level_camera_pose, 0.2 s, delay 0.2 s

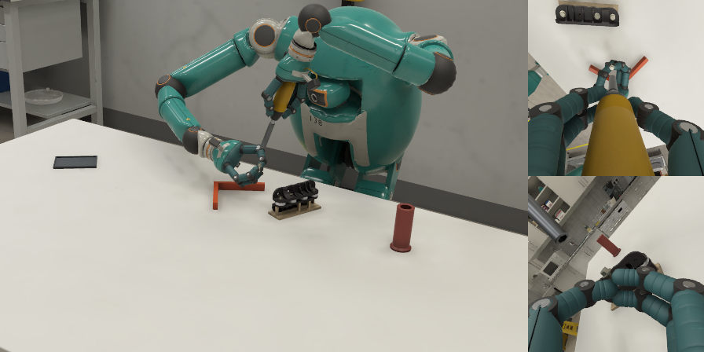R 26 687 1690, 74 7 -66, -51 70 -50, 0, tips 0 -7 129, 12 5 131, -12 3 129. L 56 519 1659, -29 94 19, -79 -12 -61, 22, tips 0 20 145, 12 -18 147, -12 -20 147. Base. Camera 772, 2 38 92, 100 -5 0
R507672672574507434449570450000t500500500i500500500m500500500 L514630665471594519421488439022t500500500i500500500m500500500 B500500500

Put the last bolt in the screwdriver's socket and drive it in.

R508672672576506435449568447000t500502499i500497499m500499500 L514629665471594519421488439007t500481492i500513495m500515494
